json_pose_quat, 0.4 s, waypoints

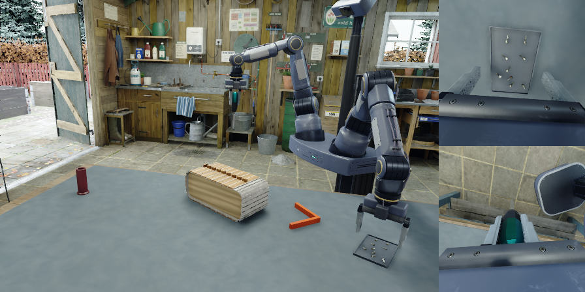R 454 -301 337, 1 0 -100, -96 28 -1, 31. L 355 615 53, -1 -1 -100, -48 88 -1, 110. Base. Camera 1131 1214 567, -35 -89 -28, -93 36 3
{"right": {"position": [0.454, -0.301, 0.337], "rotation": [0.001, -0.602, 0.799, -0.003], "gripper": 0.031}, "left": {"position": [0.355, 0.615, 0.053], "rotation": [0.005, 0.246, -0.969, 0.004], "gripper": 0.110}, "base": [0.000, 0.000, 0.000]}

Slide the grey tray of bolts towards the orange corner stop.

{"right": {"position": [0.454, -0.301, 0.338], "gripper": 0.000}, "left": {"position": [0.354, 0.614, 0.013], "rotation": [0.005, 0.247, -0.969, 0.004]}}
